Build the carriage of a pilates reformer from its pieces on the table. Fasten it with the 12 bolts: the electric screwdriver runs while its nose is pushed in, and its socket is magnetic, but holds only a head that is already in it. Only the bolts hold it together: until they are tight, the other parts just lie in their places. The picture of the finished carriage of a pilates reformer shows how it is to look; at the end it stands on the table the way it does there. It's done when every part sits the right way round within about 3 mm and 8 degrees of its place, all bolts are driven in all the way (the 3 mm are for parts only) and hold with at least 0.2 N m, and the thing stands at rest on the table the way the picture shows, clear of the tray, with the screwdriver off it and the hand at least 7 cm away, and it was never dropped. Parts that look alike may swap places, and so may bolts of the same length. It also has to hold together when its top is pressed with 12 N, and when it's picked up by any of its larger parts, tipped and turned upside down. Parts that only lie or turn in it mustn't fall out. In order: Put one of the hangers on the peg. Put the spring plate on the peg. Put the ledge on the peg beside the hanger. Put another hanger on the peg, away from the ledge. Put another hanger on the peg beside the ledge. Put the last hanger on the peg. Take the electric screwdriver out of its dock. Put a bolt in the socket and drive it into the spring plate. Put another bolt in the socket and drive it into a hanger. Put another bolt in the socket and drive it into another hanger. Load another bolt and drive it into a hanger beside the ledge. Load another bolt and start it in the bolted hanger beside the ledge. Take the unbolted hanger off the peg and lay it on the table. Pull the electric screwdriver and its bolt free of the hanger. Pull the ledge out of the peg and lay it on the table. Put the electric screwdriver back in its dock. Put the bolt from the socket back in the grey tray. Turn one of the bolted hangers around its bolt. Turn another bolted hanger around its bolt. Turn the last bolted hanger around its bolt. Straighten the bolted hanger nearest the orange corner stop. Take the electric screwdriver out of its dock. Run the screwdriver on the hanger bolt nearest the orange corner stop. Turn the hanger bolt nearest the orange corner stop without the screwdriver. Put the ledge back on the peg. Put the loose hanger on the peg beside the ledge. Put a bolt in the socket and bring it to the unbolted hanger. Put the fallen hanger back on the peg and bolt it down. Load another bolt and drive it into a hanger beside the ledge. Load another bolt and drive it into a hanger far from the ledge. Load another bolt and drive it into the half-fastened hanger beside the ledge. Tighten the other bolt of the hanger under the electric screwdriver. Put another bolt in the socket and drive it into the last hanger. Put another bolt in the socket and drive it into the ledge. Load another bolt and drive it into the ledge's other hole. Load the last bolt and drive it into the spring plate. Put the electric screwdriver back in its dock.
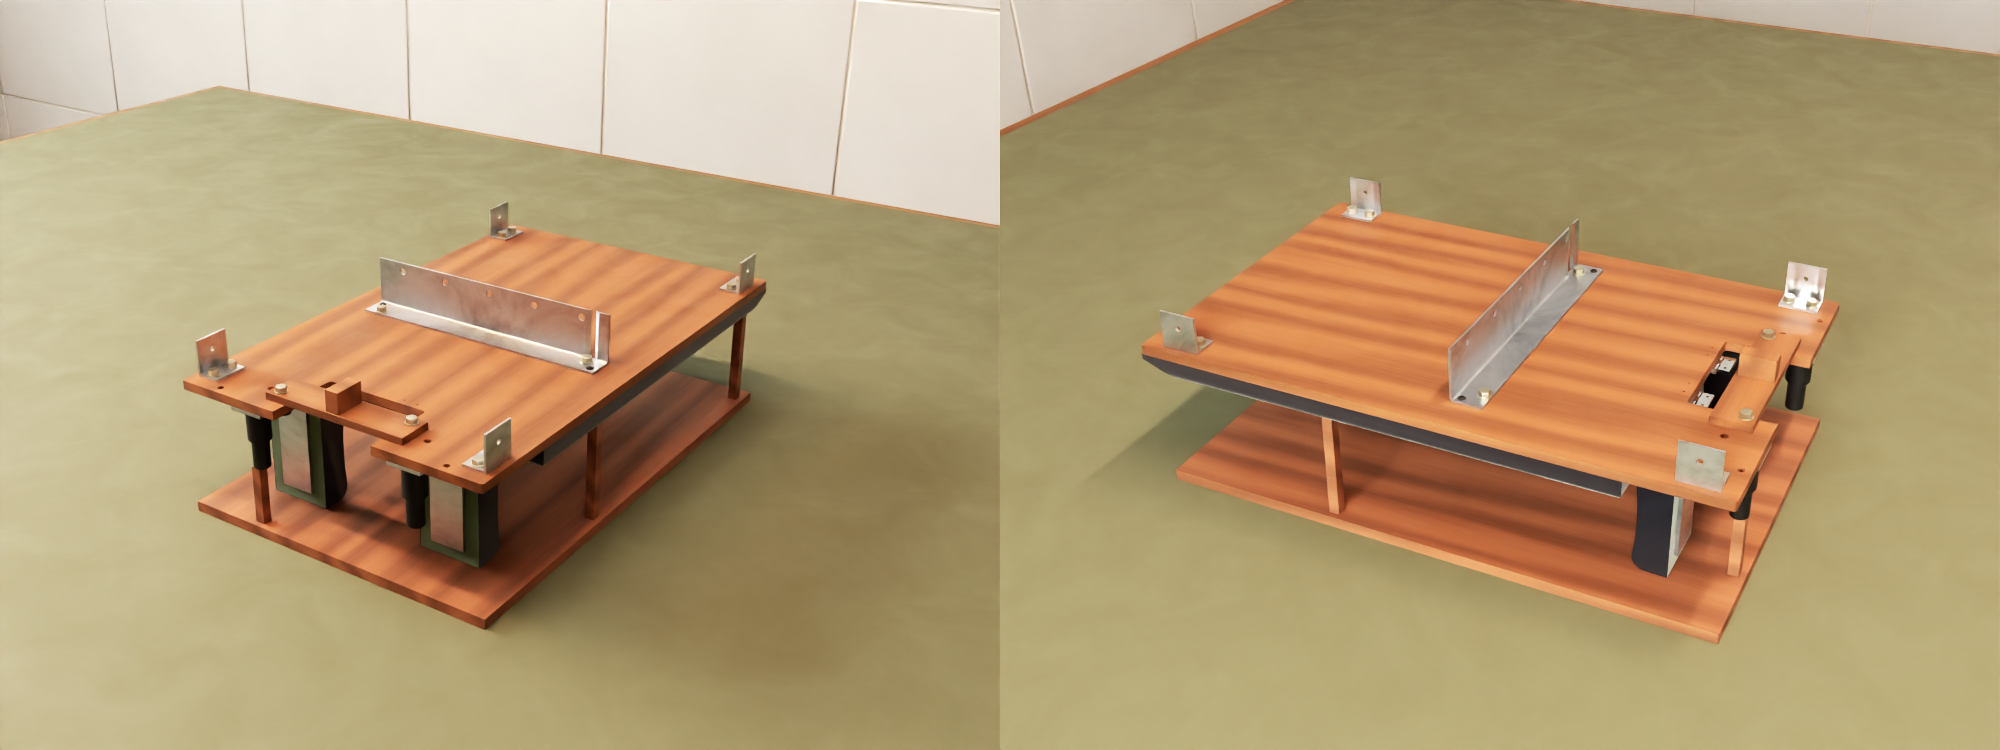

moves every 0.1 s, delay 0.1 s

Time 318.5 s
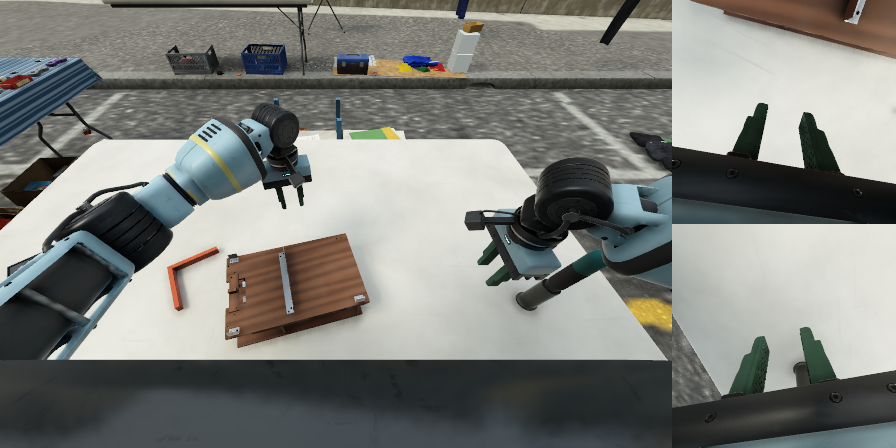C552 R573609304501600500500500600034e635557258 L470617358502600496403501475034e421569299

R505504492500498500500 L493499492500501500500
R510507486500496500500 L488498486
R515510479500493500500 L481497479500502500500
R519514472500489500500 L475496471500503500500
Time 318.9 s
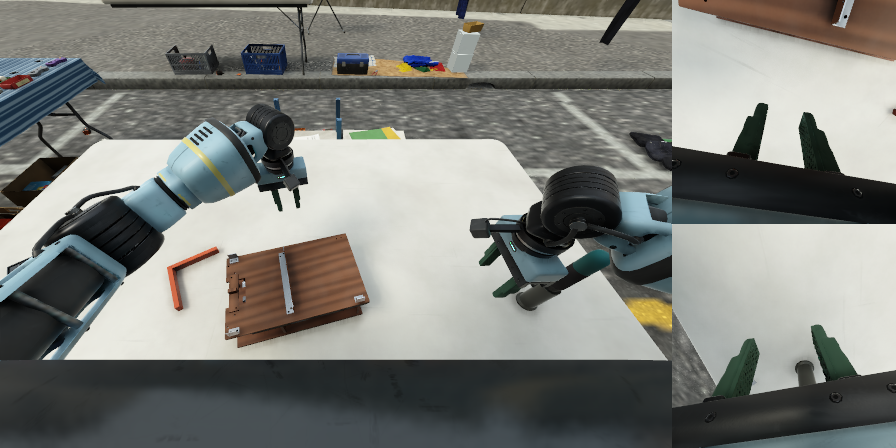C552 R577612298501600500493500600056e638556251 L464616352502600496403501477034e413572296

R523517468500486500500 L470494466501504500500
R527518467500484500500 L467494463501506500500e454501478
R530518470500482500500 L466493462500506500500e452491477
R536517475500481500500 L466494461500506501500
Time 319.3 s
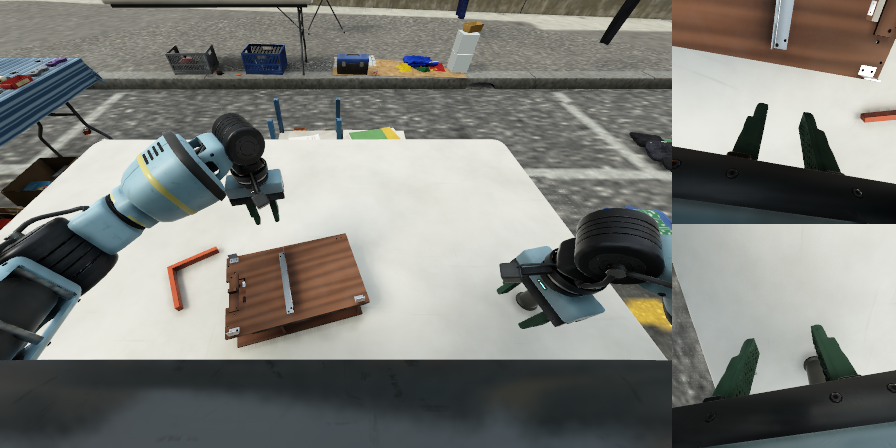C552 R587618286501600500474500596056e644548233 L453614339502600498401501484034e393572287

R540516481500480500500 L467495461500507501500
R543514488500480500500 L467495460500507500500
R545513493500480500500 L467494461500506500500e461489467
R546513494500481500500 L467495463500505501500
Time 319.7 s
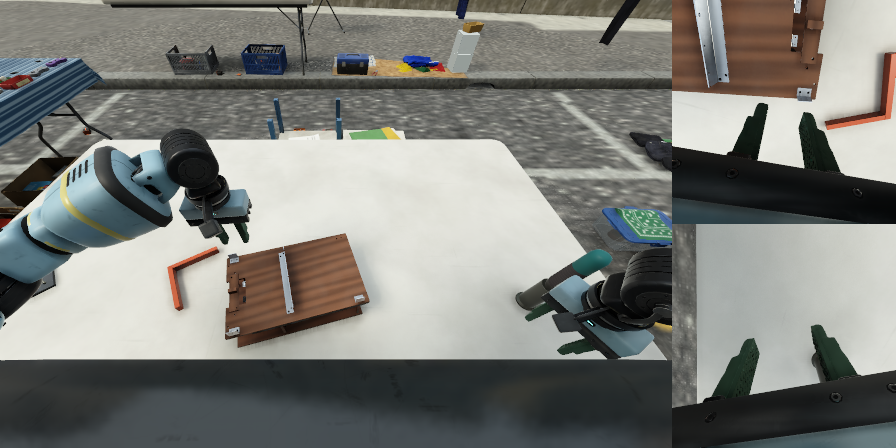C552 R607626279501600500444500583056e645539220 L437611320501600500400501494034e376569274

R545514494500482500500 L469496465500505501500
R543515494500484500500 L474496470500504500500
R540517495500487500500 L480496476
R529519497500491499500 L487497486499501500500
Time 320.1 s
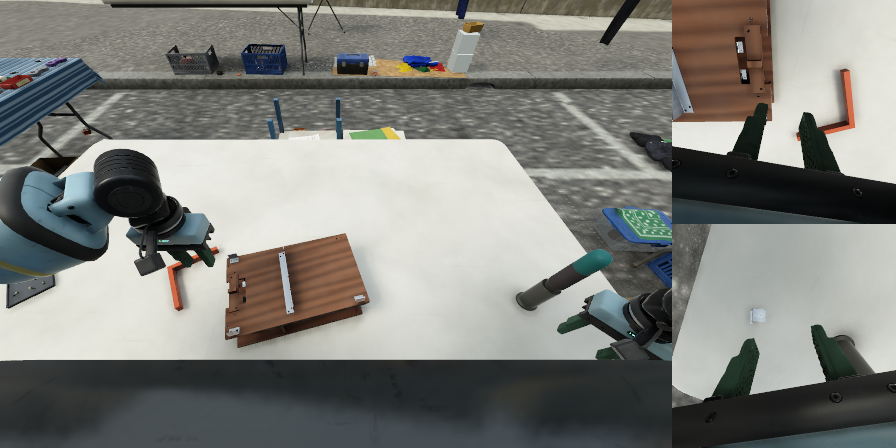C552 R625632276500600500426500567056e644535215 L425609307500600501400500499034e364564260

R517521497500495499500 L493499493499501500500
R508516499 L496500497
R503510500 L497500498
R500505501
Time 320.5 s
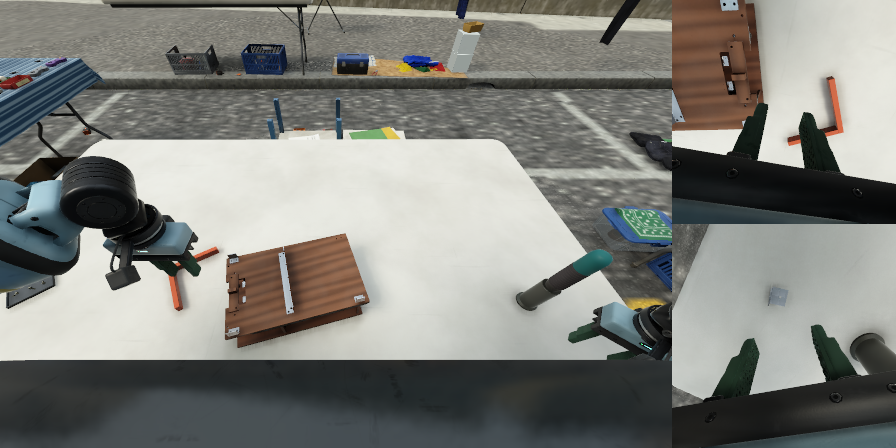C552 R630639275501600500423501564056e644536217 L423609305500600500400500500034e362563257

R499503500
R500501500
hold
hold
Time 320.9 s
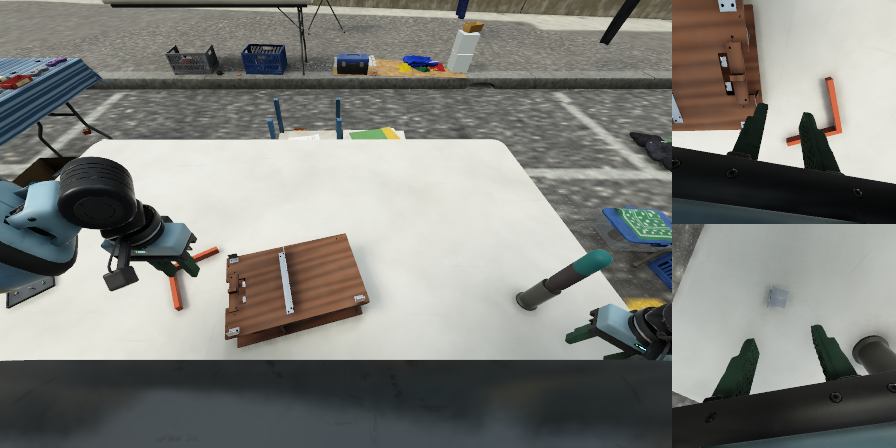C552 R630640276501600500423501564056e644537217 L423609305500600500400500500034e363563257

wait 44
R500499500500499500478
R499496499500496500500
R499492498500491500500e499498493
R498489496500485500500 Le500499500
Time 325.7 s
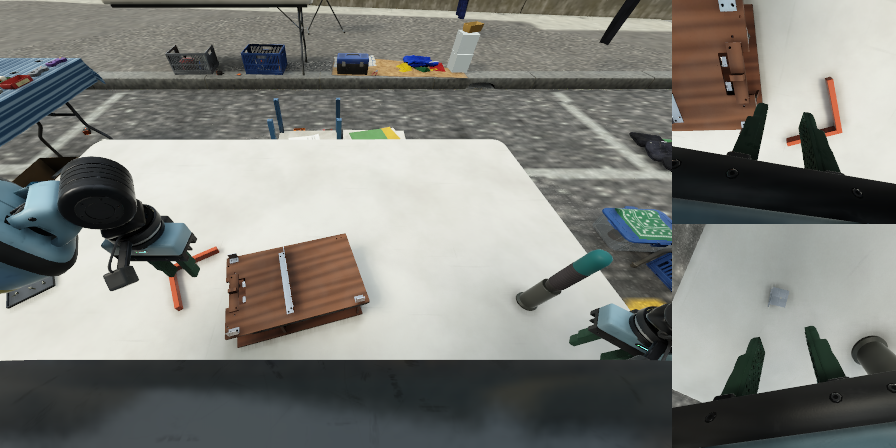C552 R630639275501600500420501560034e644536216 L423609305500600500400500500034e362563258

R497487493500478500500
R497485490500471500500
R494493487499467501500
R494499487500465500500e498495492
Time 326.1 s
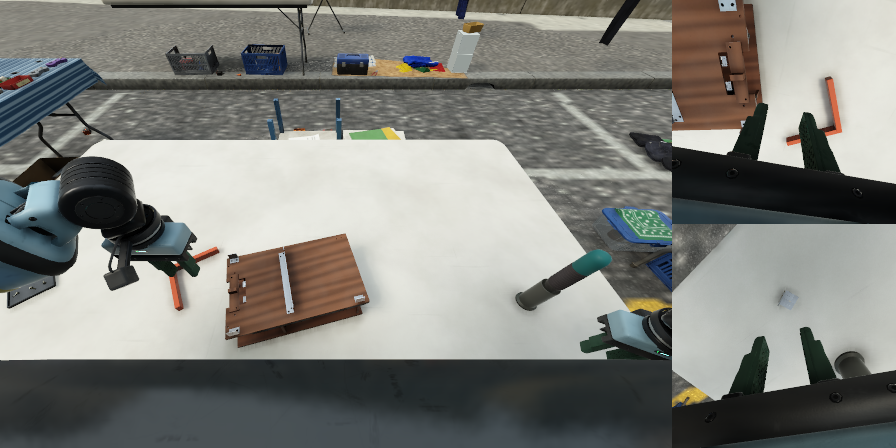C552 R628634272501600500404501528034e643532212 L423609305500600500400500500034e363563258

R494509487500464500500
R496516490500465500500
R497519493500469500500 L500499500
R498521496500476500500
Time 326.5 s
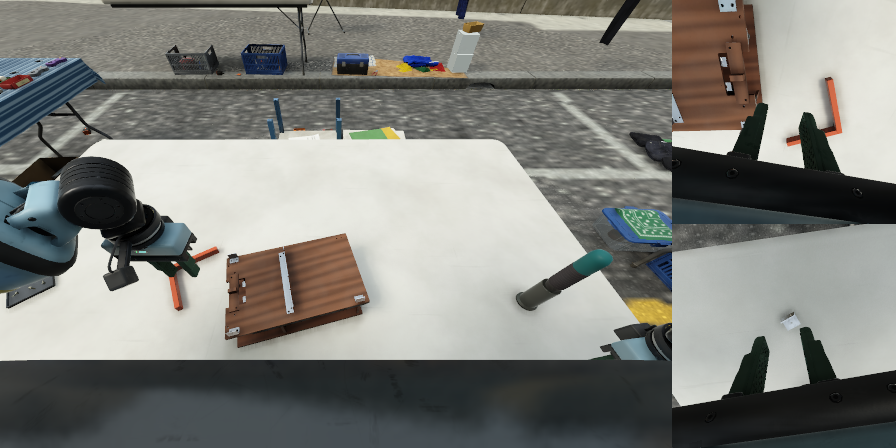C552 R626638268501600500403501478034e643532214 L423609307500600500400500501034e362562260

R499518498500484500500
R499513499
R500508500
R501505500
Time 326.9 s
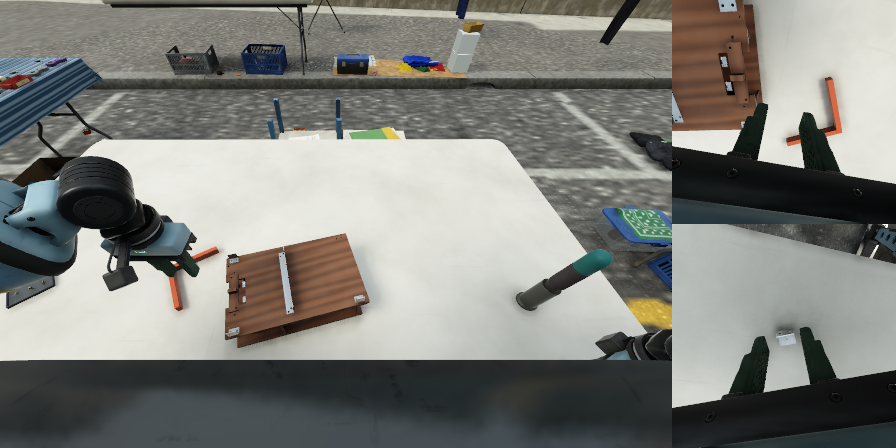C552 R625644267500600501409501459034e644535216 L423608307500600500400500501034e362562260

hold
hold
hold
R500500500
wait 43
R500502500
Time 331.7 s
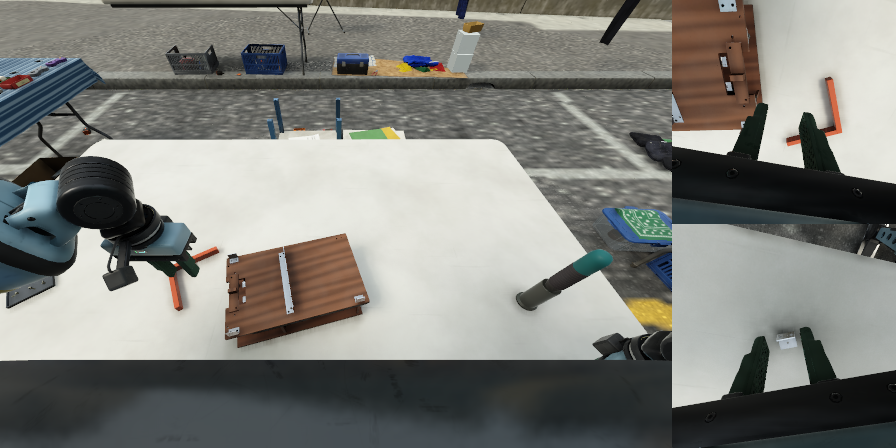C552 R626645266500600501409501459034e644535215 L423608304500600500400500500034e362562257

R499504499
R499508499
R500511500
R500510500
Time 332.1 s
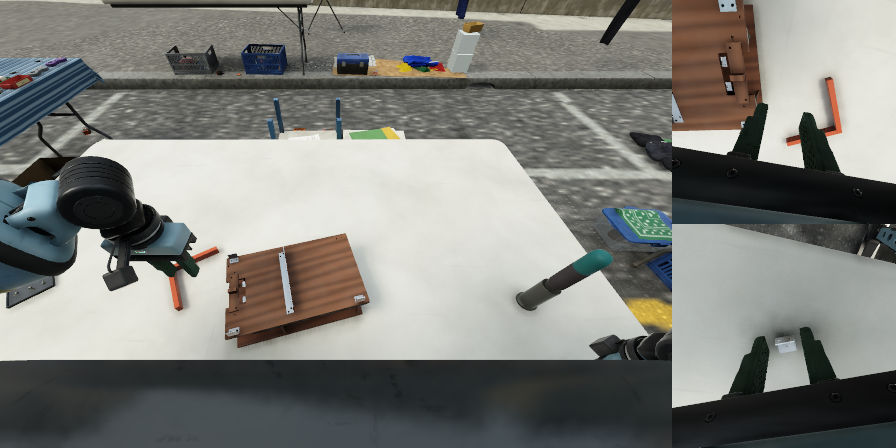C552 R626649266500600501409501459034e644537217 L423608304500600500400500500034e362562257

R500507500
hold
R500501500
R500500500500500500475
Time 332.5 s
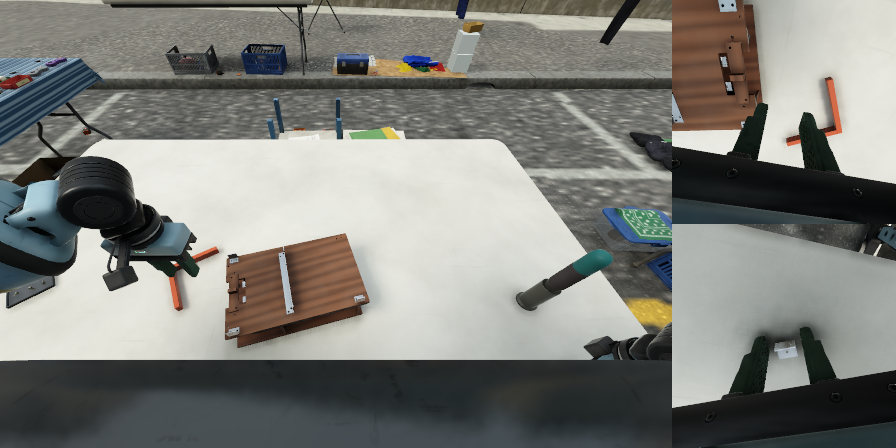C552 R626650266500600501409501459034e644538218 L423608304500600500400500500034e362562257

hold
hold
hold
hold
